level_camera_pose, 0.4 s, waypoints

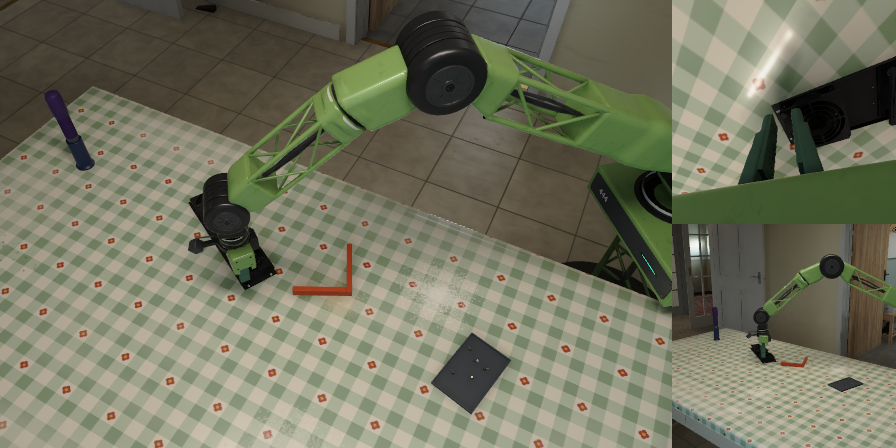R -204 1051 697, 0 100 0, -42 1 91, 20. Base. Camera 1084, 0 78 63, 100 0 0
R449763424500600500458501591020 B500500500

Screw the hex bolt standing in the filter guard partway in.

R449762424501600500414501551020
